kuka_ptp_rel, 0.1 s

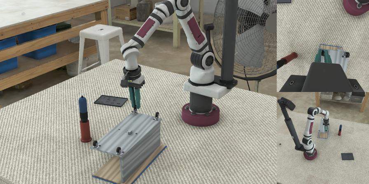R joints 17 22 108 -25 69 138, 316 -119 162, -17 -5 -98, -19 98 -2, 9. Camera 1475 824 887, -71 -57 -41, -61 79 -3

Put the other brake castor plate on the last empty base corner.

PTP_REL {A1 0.00, A2 0.21, A3 0.15, A4 0.12, A5 -0.44, A6 0.19}
GRIP(0.0)
